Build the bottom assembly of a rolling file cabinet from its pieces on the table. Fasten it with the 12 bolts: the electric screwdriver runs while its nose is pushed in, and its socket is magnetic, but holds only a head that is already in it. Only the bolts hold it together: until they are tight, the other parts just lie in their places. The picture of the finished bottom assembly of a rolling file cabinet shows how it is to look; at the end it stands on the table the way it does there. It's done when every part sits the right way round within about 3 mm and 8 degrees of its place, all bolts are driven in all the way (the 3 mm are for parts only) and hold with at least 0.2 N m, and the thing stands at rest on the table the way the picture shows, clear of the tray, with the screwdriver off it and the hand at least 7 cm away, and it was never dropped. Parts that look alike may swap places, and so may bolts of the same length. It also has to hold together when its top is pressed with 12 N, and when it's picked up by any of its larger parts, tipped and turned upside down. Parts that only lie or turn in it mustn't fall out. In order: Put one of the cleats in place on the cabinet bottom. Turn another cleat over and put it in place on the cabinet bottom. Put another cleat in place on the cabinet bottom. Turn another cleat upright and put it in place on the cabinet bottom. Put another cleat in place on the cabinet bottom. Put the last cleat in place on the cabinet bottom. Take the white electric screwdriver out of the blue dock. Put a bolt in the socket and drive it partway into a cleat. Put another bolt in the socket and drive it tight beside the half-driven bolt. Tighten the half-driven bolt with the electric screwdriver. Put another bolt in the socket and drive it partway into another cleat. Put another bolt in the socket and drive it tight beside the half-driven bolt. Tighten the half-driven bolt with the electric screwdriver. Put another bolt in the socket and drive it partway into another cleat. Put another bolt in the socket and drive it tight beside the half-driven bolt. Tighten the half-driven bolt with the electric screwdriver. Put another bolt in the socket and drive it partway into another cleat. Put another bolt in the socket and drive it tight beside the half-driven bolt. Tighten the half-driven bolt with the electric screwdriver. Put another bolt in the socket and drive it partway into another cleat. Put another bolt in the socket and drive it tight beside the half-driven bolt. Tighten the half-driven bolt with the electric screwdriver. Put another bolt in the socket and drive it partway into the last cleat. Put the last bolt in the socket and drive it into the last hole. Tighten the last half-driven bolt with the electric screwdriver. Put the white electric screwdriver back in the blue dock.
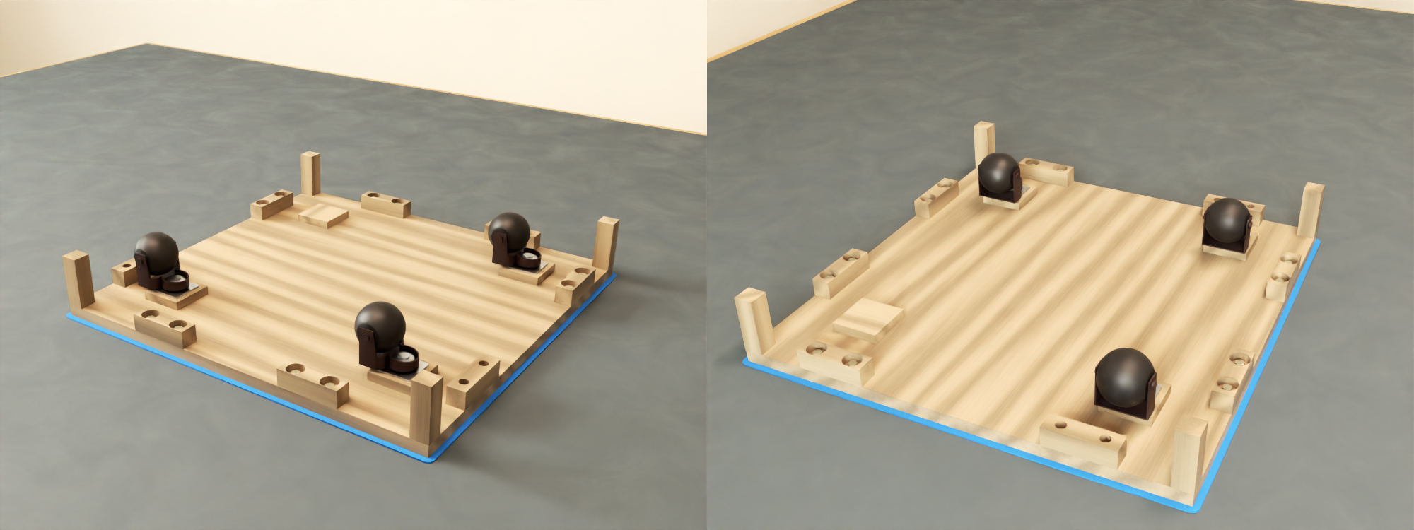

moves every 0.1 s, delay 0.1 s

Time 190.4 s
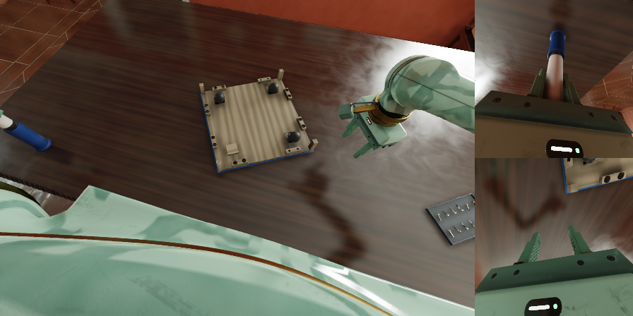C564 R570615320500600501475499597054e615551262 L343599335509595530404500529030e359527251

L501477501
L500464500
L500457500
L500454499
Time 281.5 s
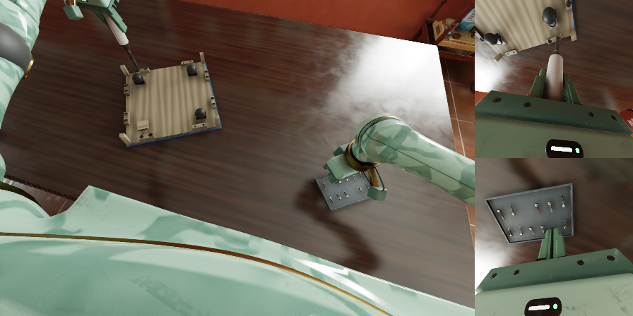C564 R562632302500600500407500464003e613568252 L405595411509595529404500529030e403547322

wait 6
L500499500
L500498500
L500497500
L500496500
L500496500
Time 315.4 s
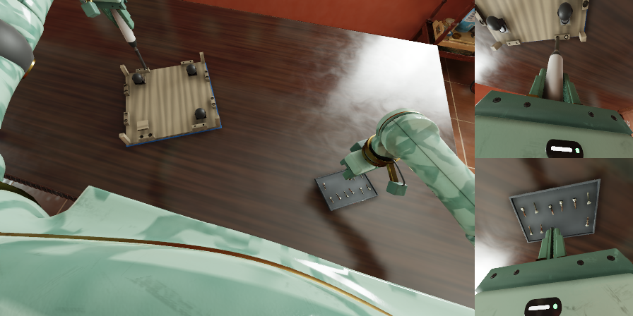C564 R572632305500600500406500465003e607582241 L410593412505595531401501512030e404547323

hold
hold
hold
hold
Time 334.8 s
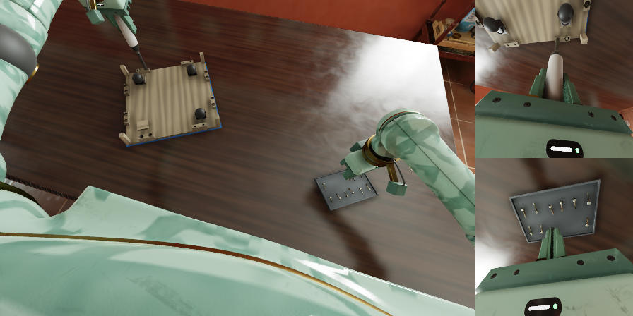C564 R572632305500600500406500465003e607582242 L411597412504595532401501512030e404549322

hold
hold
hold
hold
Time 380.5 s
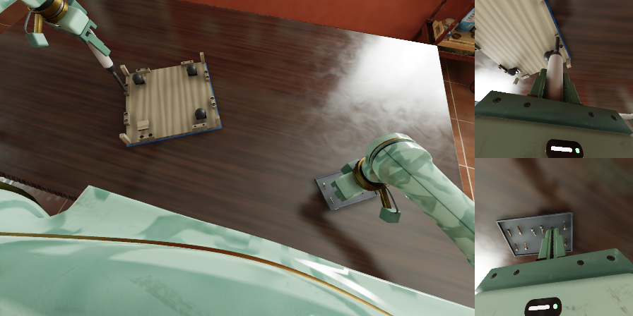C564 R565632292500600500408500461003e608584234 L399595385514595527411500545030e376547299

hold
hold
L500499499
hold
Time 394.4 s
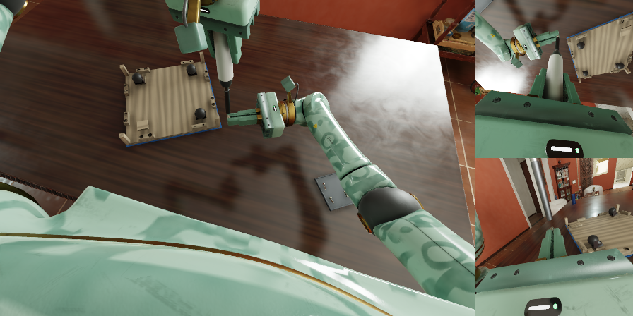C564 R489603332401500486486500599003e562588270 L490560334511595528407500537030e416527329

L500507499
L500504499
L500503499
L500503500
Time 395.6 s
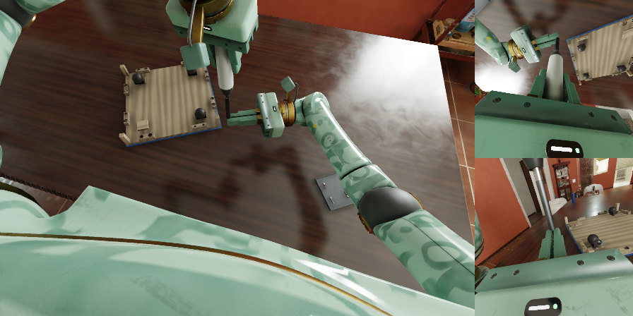C564 R489603332401501486486500599003e562588271 L490564334511595528407500537030e415531329

hold
L500499499
hold
hold
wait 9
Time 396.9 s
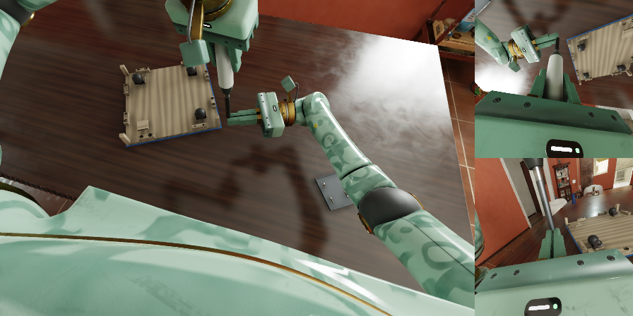C564 R489603332401501486486500599002e562588270 L490564334511595528407500537030e415531329

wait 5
R500500499500500500518
hold
hold
hold
R502499500 L500496499
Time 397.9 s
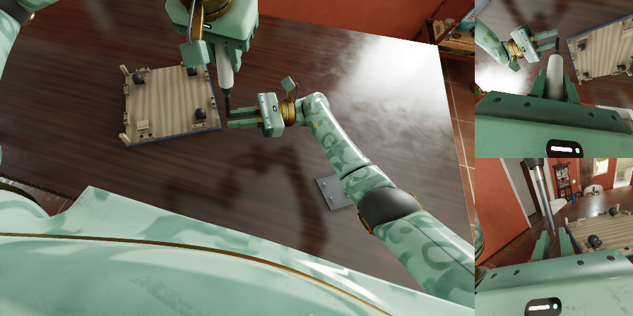C564 R489603332401501486486500599020e562588270 L490564334511595528407500537030e415531329

R508500501 L500487500e501495500
R516501501502500499500 L496481503
R524503498506500497500 L482488511501501500500
R530506495511499493500 L467499519
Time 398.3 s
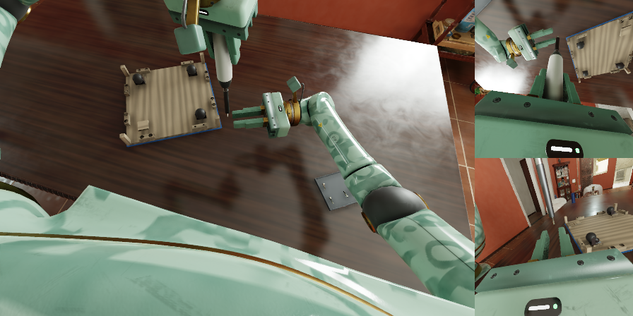C564 R494604333401502487487498599020e564588271 L489559335512595528407500537030e415529329

R535510490518498488500 L458507523500501500500
R538511485524496484500 L457510524500501500500e462522481
R538511481527494483500 L458512525500501500500
R537511482527492482497e530502481 L457513526500501501500
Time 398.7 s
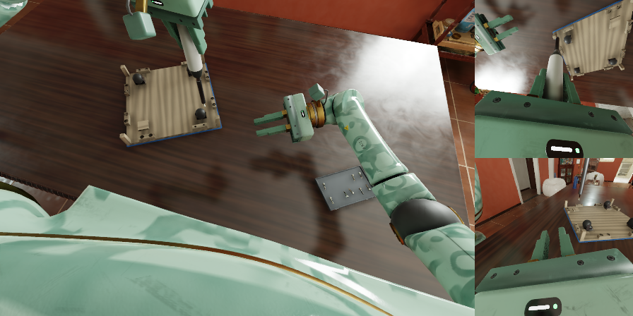C564 R509608328404525487480473594020e576589265 L472563345513595528408501539030e400536323

R537512482526490482509 L456513527
R537512482525488482497 L456512527501501500500
R537511481524486482500 L457512524501501500500
R536510480523485481500 L457513522
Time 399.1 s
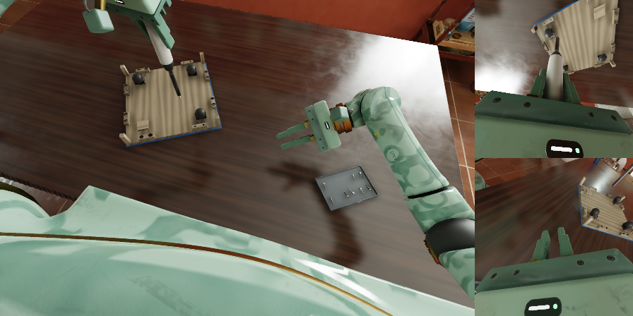C564 R525612320416553489457448574016e589589257 L453568357513595528409501541030e387542313

R536510480522483481497e521495483 L456512525500501501500
R536511481521481481500 L455510527
R535511482519480481497 L456511527500501500500
R535511481517479480500 L458511526501501500500
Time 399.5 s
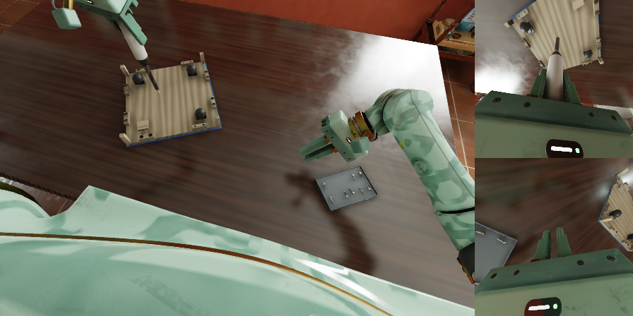C564 R540617312437577492427445542010e598586250 L435574368513595527409501542030e379543305

R534510480516478480497e514495485 L459510524501501500500
R533510479514477480500 L459509523
R532512478512476479505 L458510524500501500500
R532514478510476479500 L458511525
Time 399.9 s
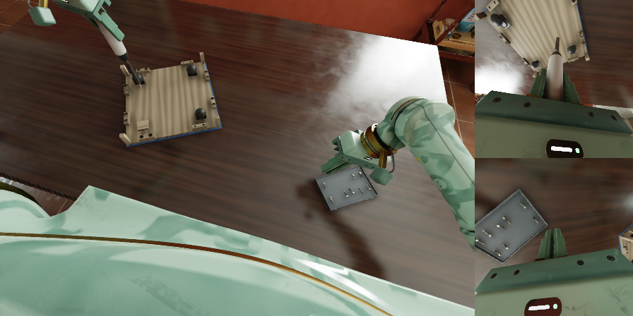C564 R554621303465594496406465504004e605584243 L417579379514595527410501544030e376544301

R530512479508477481500e508498483 L462510524500501501500
R527509481505479483500 L468508522
R521506487503485487500 L478505517
R514505492502490491500 L487503511501500500500
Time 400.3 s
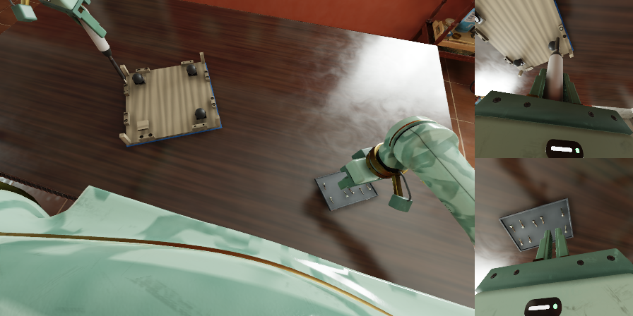C564 R566626295492600499405492471009e609582235 L401584389514595527411501545030e379546304

R507504495501494494500 L493501506
R504503497500497497500 L495500503
R503501499500499499500
hold
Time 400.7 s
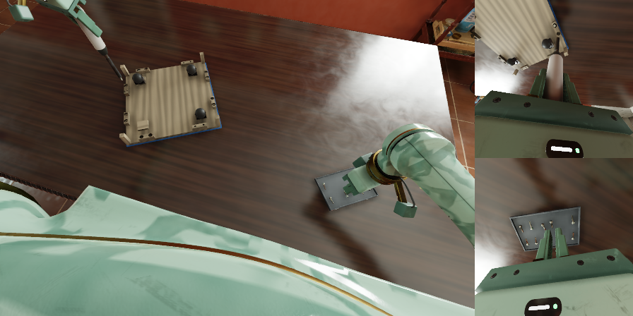C564 R569628294499600500407499463009e610582234 L398585391514595527411500545030e381547305

R500500499
hold
hold
hold
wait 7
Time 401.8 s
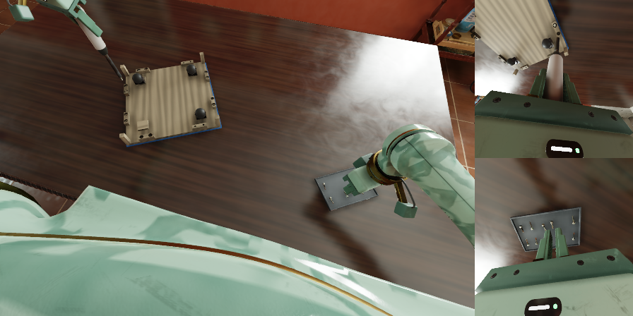C564 R569628293499600500407499463009e610582233 L398585391514595527411500545030e381547306

R500500500
R501507501500501499500
R501515502500503499500
R501516502500504499500
R501513502
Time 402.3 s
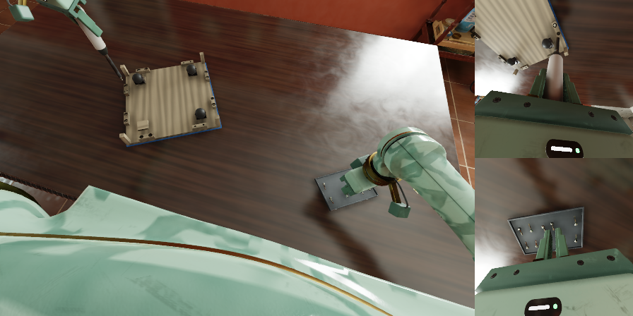C564 R570632294500600500406500466009e609583233 L398585391514595527411500545030e381547306

R501510500500501500500
R501508500500501500500e495506497
R500504500
hold
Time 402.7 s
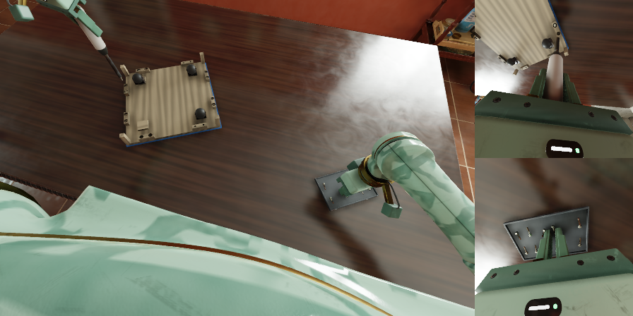C564 R570636295500600500405500468009e606586232 L398585391514595527411500545030e381547306

L500498500
R500501499500500500497
hold
R501501499500500500497
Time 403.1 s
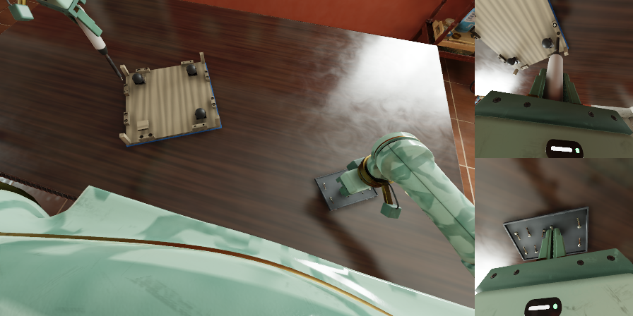C564 R570636295500600500405500468002e606586232 L398585391514595527411500545030e381547306

hold
hold
R501501500500500500504
hold
hold
hold
R500501499
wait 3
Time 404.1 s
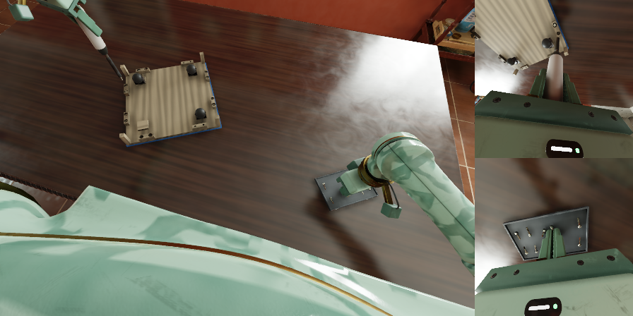C564 R570636295500600500405500468002e606586232 L398585391514595527411500545030e381547306

R500501499500500500509
R501497499
R501492499
R500490500500500500509
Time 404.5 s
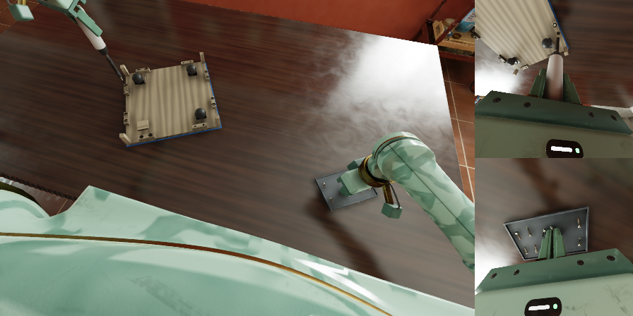C564 R570635295500600500405500468002e606586232 L398585391514595527411500545030e381547306

R500491501
hold
R501498500
hold
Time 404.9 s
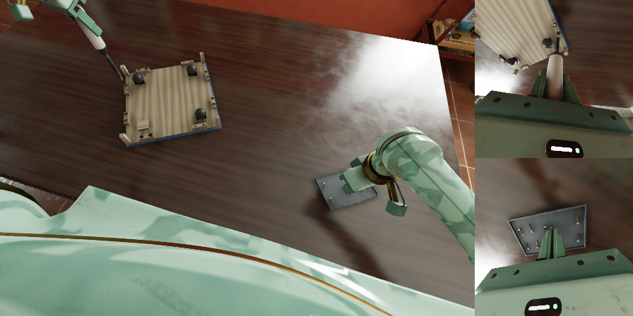C564 R570632295500600500405500468003e608584233 L398584391514595527411500545030e381547306

R500499499
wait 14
L500500499
L499508499
L499515499
L499516499
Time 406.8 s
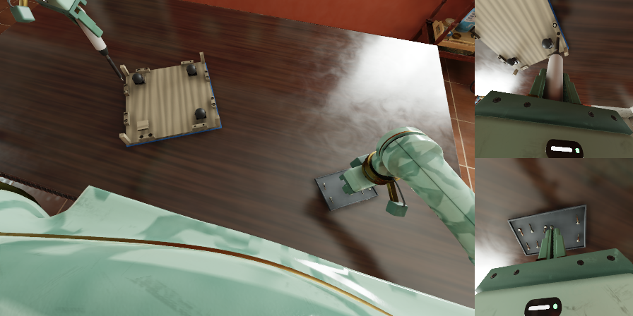C564 R570632295500600500405500468003e608584233 L398586391514595527411500545030e381547305

L499512499
L500506499
L500503499
L500501500
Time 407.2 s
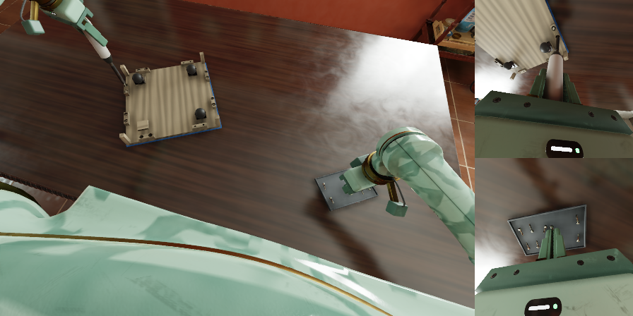C564 R570632295500600500405500468003e608584233 L398592391514595527411500545030e381549305

L500501500
L501499500
L501499500
L499498500
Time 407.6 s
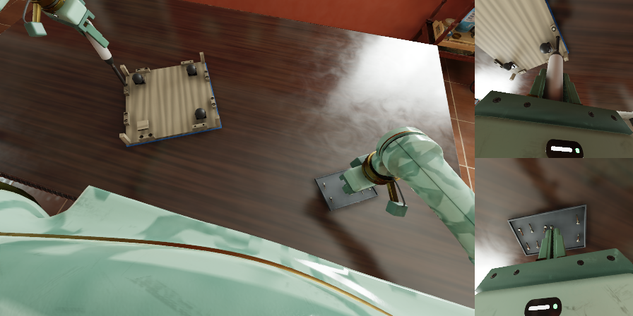C564 R570632295500600500405500468003e608584233 L398593391514595527411500545030e381549305

L498499499
L498499498
L499499497
L501498497
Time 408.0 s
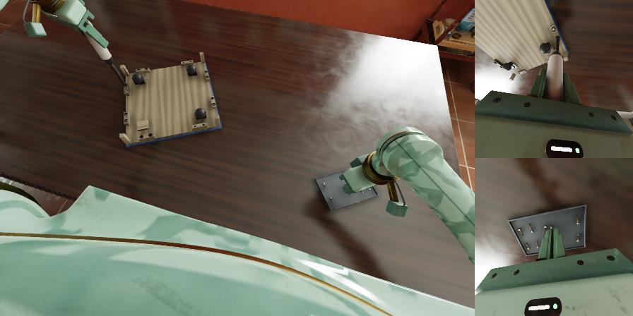C564 R570632295500600500405500468003e608584233 L397593391514595527411500545030e381549305

hold
L502499500
L501499501
L500499501
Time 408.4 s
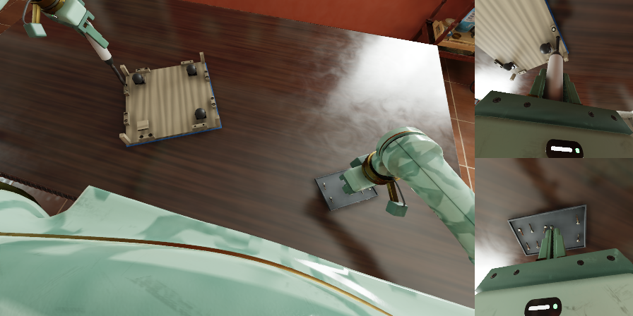C564 R570632295500600500405500468003e608584233 L398593391514595528411500545030e380549304

L499499500
hold
L500499500
hold
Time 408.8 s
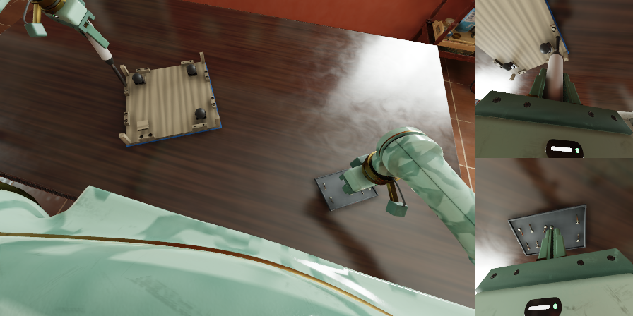C564 R570632295500600500405500468003e608584233 L398593391514595527411500545030e381550305

hold
L500499499
hold
hold
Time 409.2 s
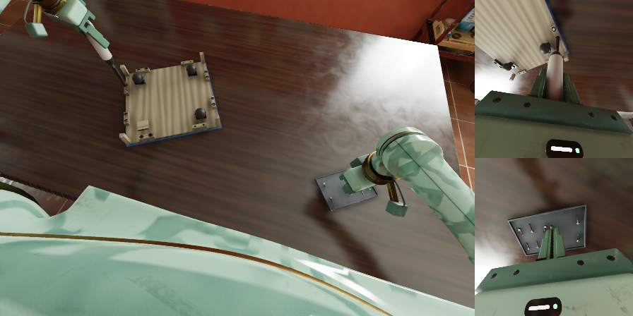C564 R570632295500600500405500468003e608584233 L398593391514595527411500545030e381550305

hold
hold
hold
hold
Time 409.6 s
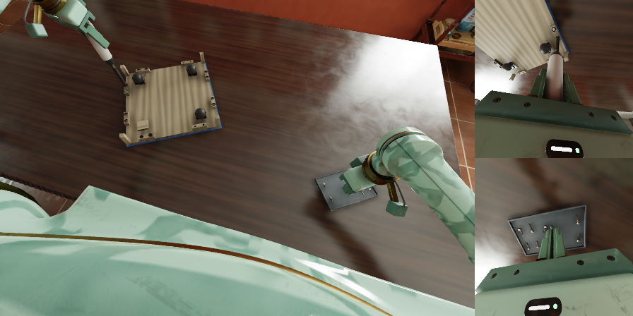C564 R570632295500600500405500468003e608584233 L398593391514595527411500545030e381550305

hold
hold
hold
hold
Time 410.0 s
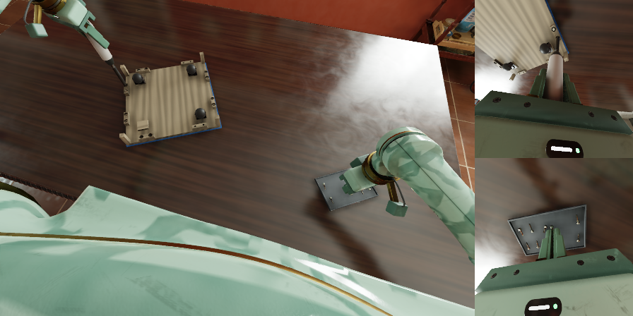C564 R570632295500600500405500468003e608584233 L398593391514595527411500545030e381550305

L500499499
L500501499
L500501499
L500501499
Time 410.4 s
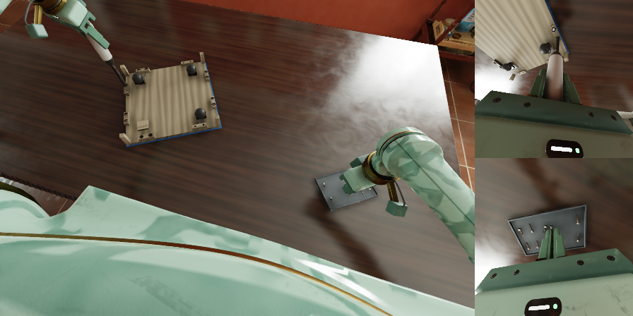C564 R570632295500600500405500468003e608584233 L398594391514595527411500545030e381550305

hold
L500500500
hold
L500499501
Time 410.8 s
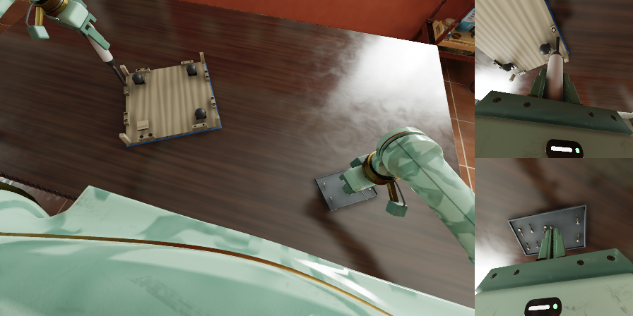C564 R570632295500600500405500468003e608584233 L398595391514595527411501545030e381550305

L499499501
L498499500
L498499498
L498500497
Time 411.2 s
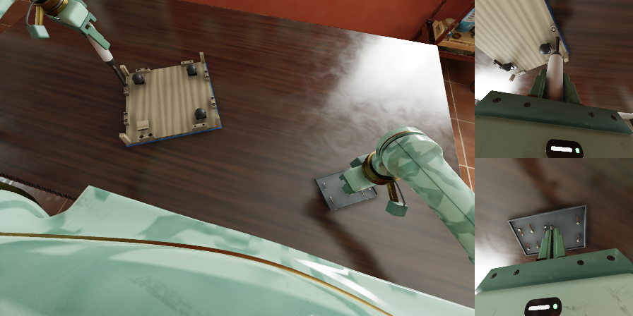C564 R570632295500600500405500468003e608584233 L397595392515595527411501545030e381550305

L500500497
L502500497
L502500498
L502500500
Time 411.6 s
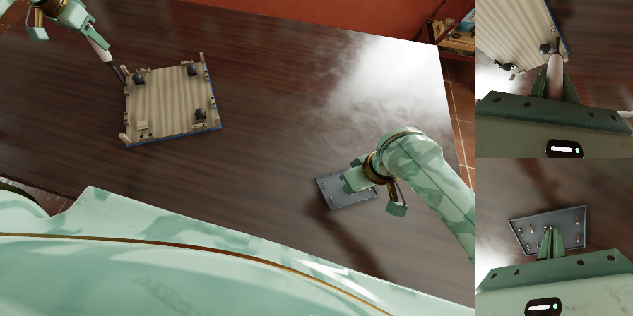C564 R570632295500600500405500468003e608584233 L398595391514595528411500545030e380550304

L501500501
L500500501
L499500501
L498500501
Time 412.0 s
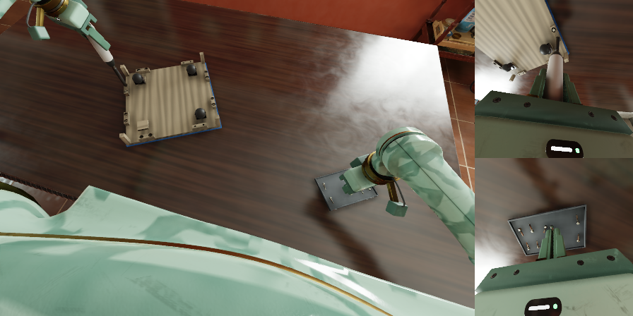C564 R570632295500600500405500468003e608584233 L398595391514595528411500545030e381550304

L498500500
L499500499
L500501499
hold
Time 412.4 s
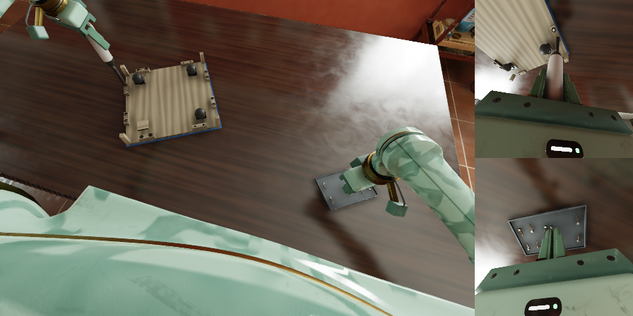C564 R570632295500600500405500468003e608584233 L397595391515595527411501545030e381550305

hold
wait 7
L499502499
L499504499
L499505499
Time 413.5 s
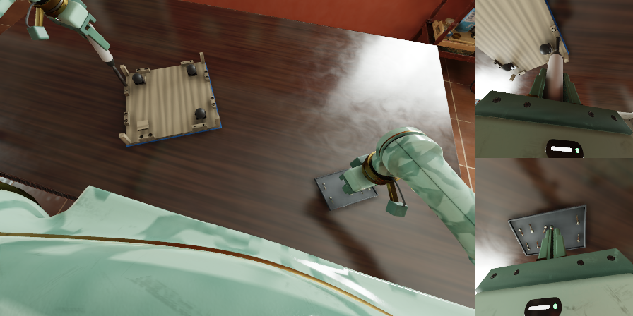C564 R570632295500600500405500468003e608584233 L398595391515595528411501545030e381550304

L499505499
hold
hold
hold
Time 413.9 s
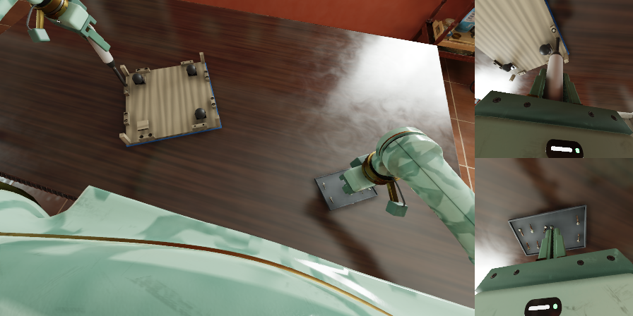C564 R570632295500600500405500468003e608584234 L397595391515595528411501545030e380550304

hold
hold
L500503500
hold
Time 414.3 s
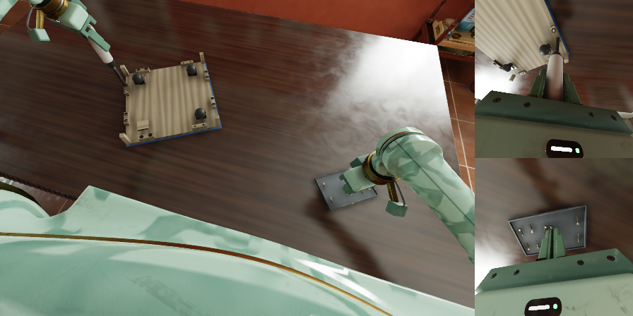C564 R570632295500600500405500468003e608584234 L397595391515595528411501545030e380550304

hold
L500501499
L500499499
L500499499
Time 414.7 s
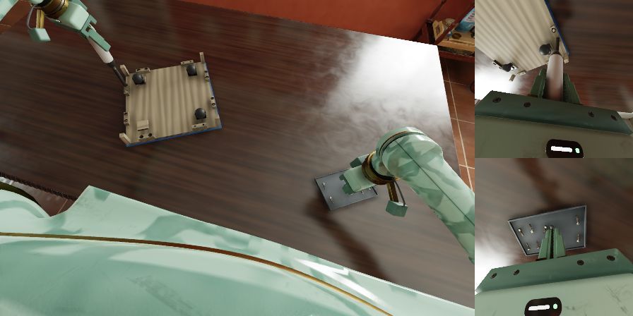C564 R570632295500600500405500468003e608584233 L397595391515595528411500545030e380550304

hold
hold
hold
hold
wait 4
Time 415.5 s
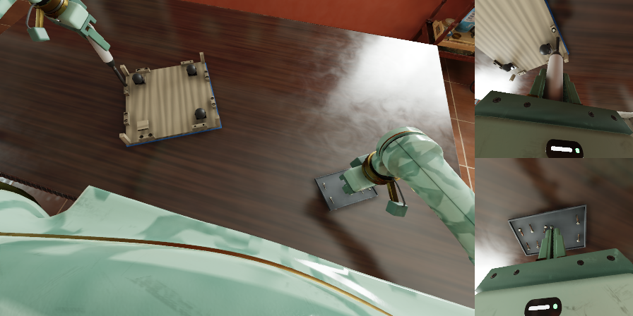C564 R570632295500600500405500468003e608584233 L398595391515595528411500545030e380550304

L499501499
L499502499
L499504499
L499505499
L500504499
L500504499
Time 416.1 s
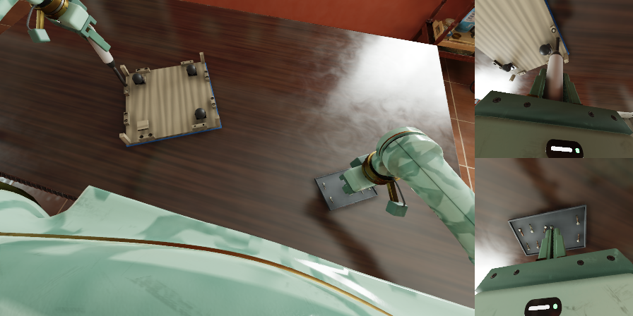C564 R570632295500600500405500468003e608584234 L397595391515595528411500545030e380550304

hold
hold
hold
L499504499
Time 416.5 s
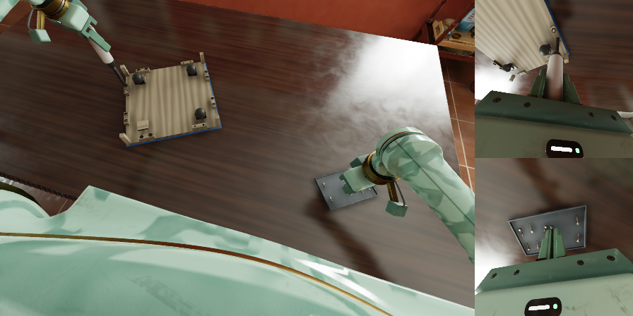C564 R570632295500600500405500468003e608584234 L398596391515595528411500545030e380550304

hold
L499504500
hold
L500504500
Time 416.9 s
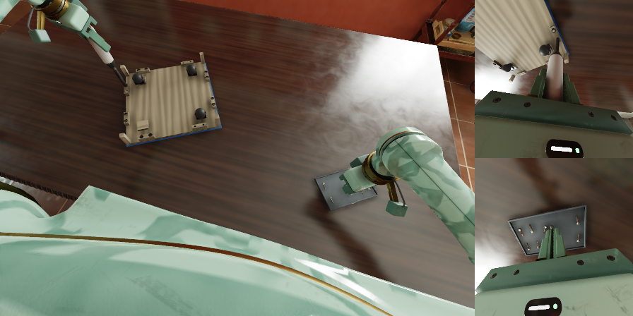C564 R570632295500600500405500468003e608584234 L397596391515595528411501545030e380551304

hold
hold
L500504499
L500505499
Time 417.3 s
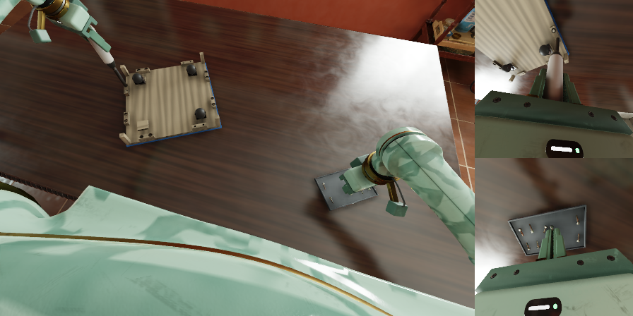C564 R570632295500600500405500468003e608584234 L397596391515595528411500545030e380551304

hold
hold
hold
hold
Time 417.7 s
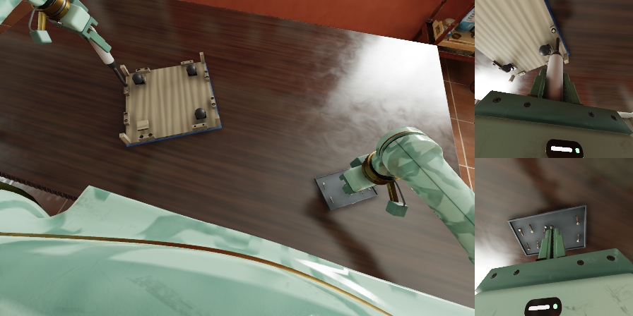C564 R570632295500600500405500468003e608584234 L398596391515595528411500545030e380551304

L499504500
hold
hold
hold
